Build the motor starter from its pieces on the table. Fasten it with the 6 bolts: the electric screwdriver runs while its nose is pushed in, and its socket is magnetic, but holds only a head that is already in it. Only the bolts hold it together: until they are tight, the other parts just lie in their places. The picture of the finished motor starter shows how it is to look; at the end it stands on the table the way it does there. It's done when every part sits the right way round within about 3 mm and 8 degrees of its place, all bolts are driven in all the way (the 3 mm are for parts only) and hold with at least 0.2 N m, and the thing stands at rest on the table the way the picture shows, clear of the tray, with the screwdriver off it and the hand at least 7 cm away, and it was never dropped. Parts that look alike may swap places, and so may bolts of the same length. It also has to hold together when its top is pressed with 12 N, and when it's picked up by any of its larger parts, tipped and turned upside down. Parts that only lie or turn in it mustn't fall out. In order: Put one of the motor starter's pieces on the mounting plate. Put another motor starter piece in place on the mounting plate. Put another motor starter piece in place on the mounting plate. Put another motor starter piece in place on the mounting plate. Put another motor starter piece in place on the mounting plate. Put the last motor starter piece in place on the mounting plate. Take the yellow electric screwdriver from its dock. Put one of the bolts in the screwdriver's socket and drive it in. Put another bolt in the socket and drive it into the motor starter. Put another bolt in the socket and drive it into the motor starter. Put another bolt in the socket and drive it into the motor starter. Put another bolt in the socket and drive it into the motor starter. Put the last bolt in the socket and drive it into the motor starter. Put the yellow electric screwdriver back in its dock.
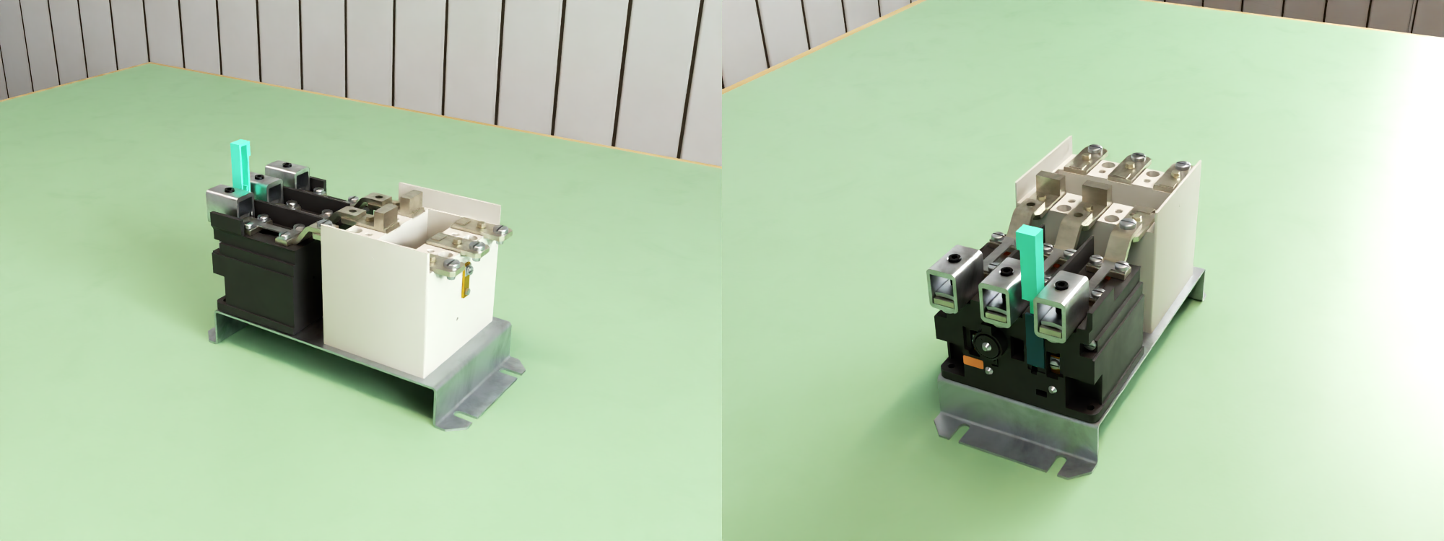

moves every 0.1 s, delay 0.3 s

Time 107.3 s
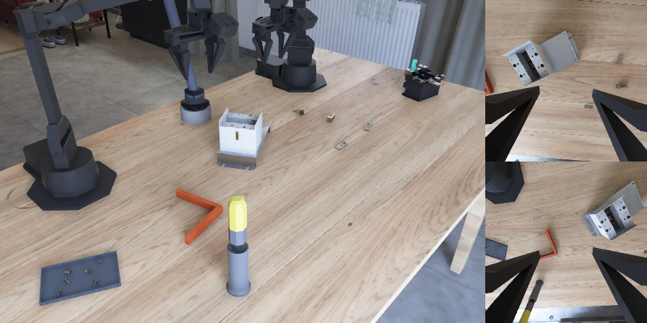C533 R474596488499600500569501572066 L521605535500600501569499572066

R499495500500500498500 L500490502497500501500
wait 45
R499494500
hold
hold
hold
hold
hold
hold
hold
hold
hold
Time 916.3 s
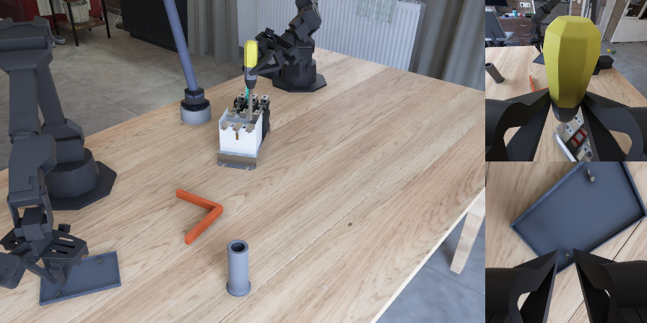C533 R412663393503600502597497477021 L501603505426552457452503587030

R502501492 L498487502
R502500492 L498486503
R502499492 L497485503
L498485503
L498484502
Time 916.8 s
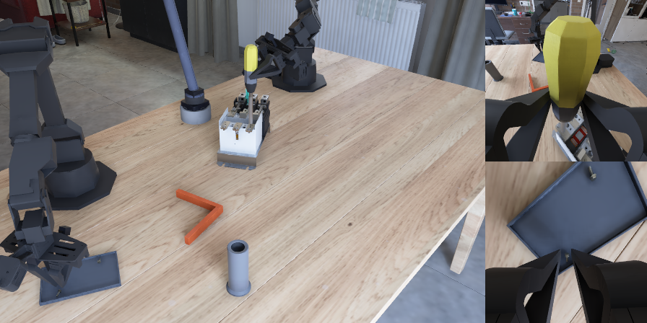C533 R412664392503600503597498477013 L501606506426552457451502587030

hold
hold
hold
R502496494498500500500
hold
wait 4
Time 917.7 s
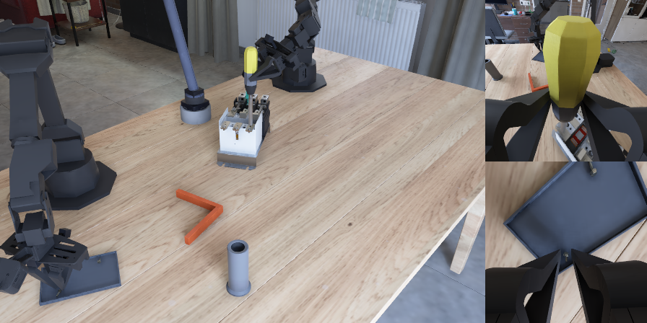C533 R413665392503600502597498477013 L500607506426552458451502587030

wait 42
R501498499 L498482500
R501499501 L498484499
R501503503
R501506504 L498484500
R501507503
R501506502
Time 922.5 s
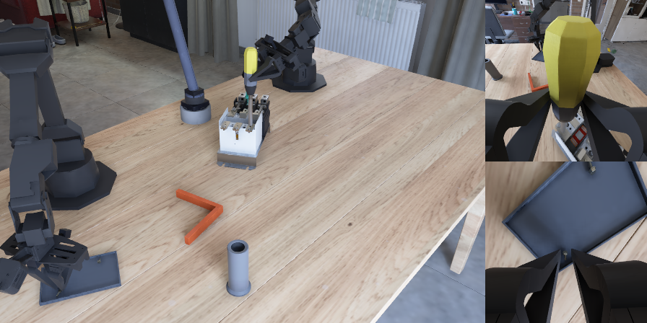C533 R413665392503600502597498477013 L500607506426552458452502587030

hold
hold
R501502501500500500487
hold
hold
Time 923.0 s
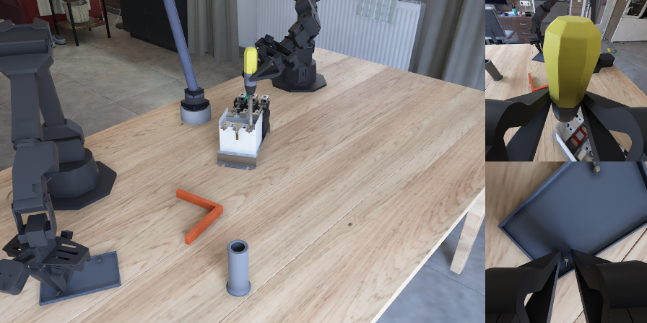C533 R413667393503600501597497477013 L500607506426552457452502587030

hold
hold
hold
hold
hold
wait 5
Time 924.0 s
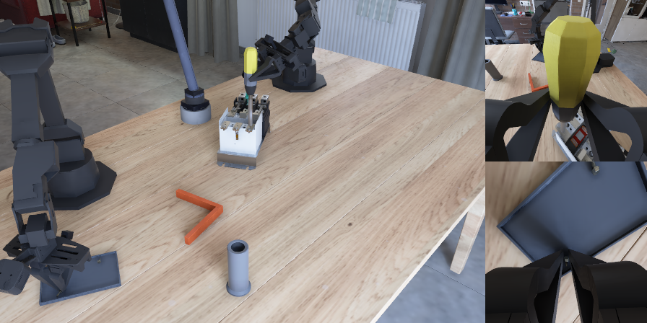C533 R413667392503600501597497477006 L500608506426552457452502587030

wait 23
L500486501
L501488501
L503489502
L506490502
L506491503
L506492504
L506493504
L506495503
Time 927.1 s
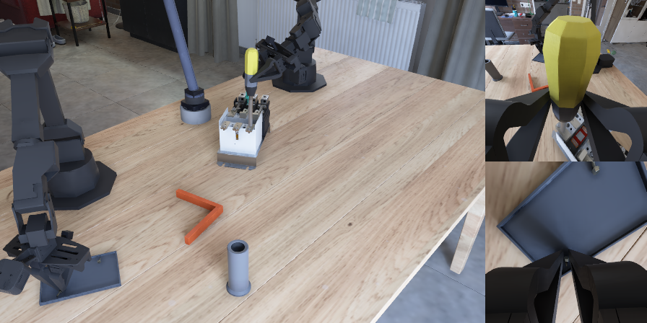C533 R413667393503600501597497477006 L501608505425550457452502588030

hold
L505495502
hold
L505495501
L506495502
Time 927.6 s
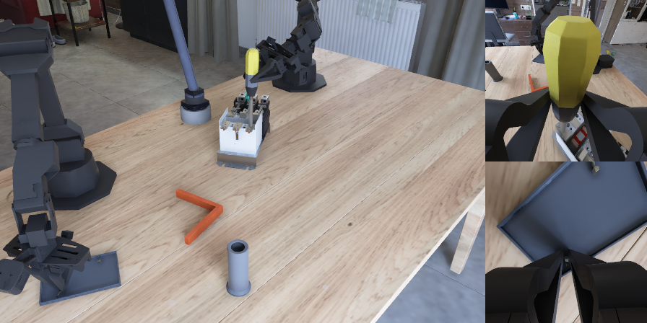C533 R413667393503600501597497477006 L501608506424549457452503588030

hold
hold
hold
L506495501
hold
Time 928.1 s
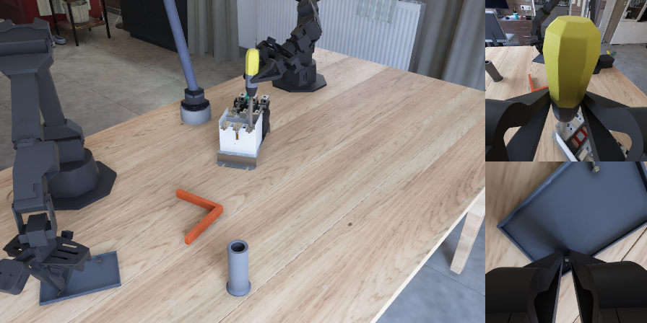C533 R413667393503600501597497477006 L501609506424549457452503588030

hold
hold
L506496501
L506496502
hold
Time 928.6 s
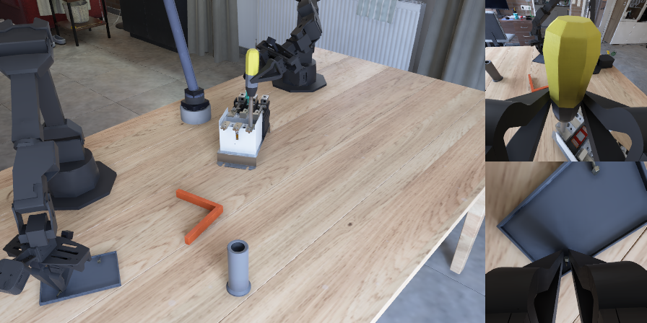C533 R413667393503600501597497477006 L501609506424549457452503588030

L506496502
L506496502
L505496502
hold
L506496502
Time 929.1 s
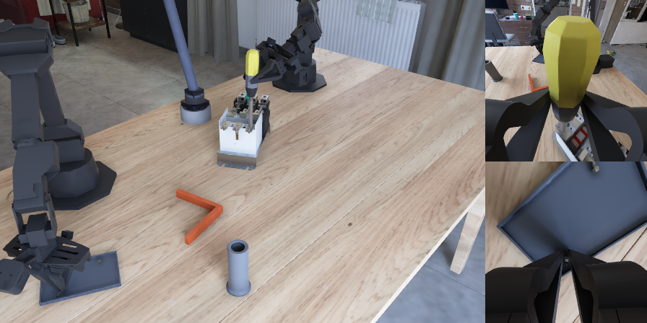C533 R413667393503600501597497477006 L501609506424549457452503588030

hold
hold
hold
L506496502
hold
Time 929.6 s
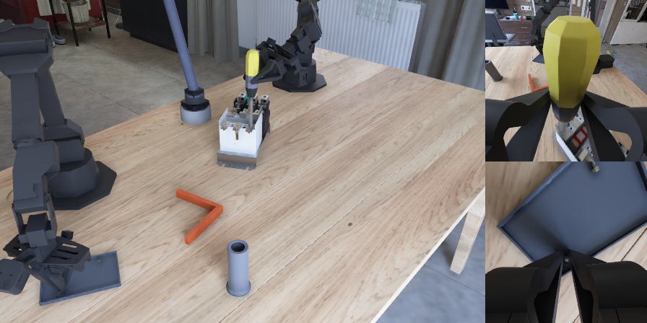C533 R413667393503600501597497477006 L501609506424549457452503588030

L506497502
hold
hold
hold
hold
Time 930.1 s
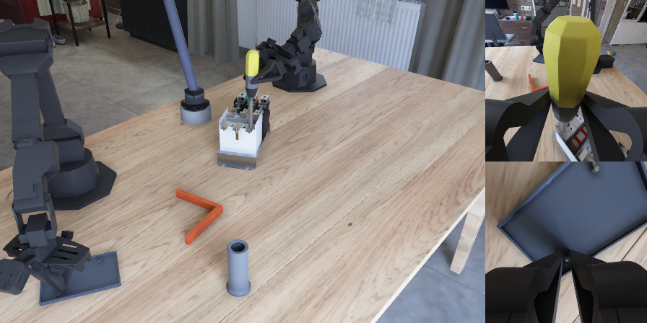C533 R413667393503600501597497477006 L501609506424549457452503587030

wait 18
R500499501499500500500
R499492500498500500500
R498487501497501500500
R496486504
R496486506498501500500
R496487505
R496491504498501499500
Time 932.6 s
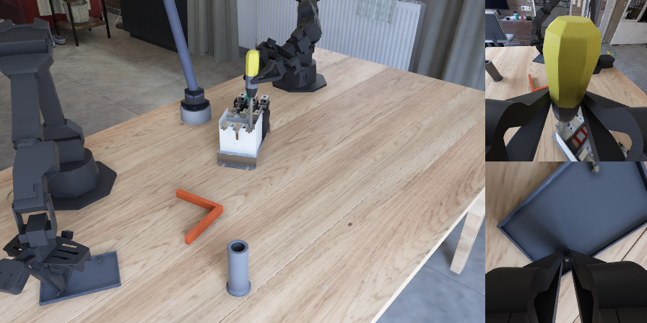C533 R413667393503600501597497477006 L501609506424548457452503588030

R496498505500501500500
R497502504501501500514
R498502502500500500507
hold
L505497502
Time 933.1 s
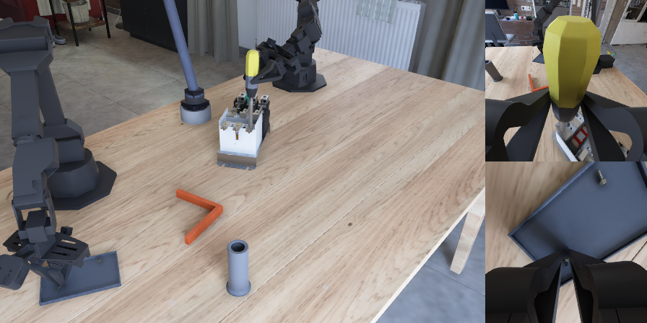C533 R411667396502600502597498476007 L501609506424548457452503588030

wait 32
R500499499500500500500
R499496494499501500500
R499495490499502499500
R499494487499503499500
R498495485499504499500
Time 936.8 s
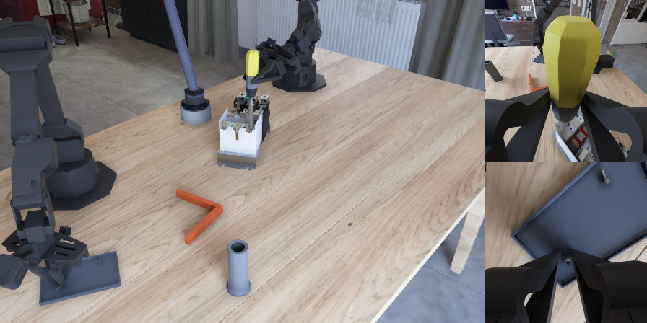C533 R411667396502600502597498475013 L501609506424548456452503588030

R499495487
R499499491500503499500
R499503495
R499504498
R499504498500501500487
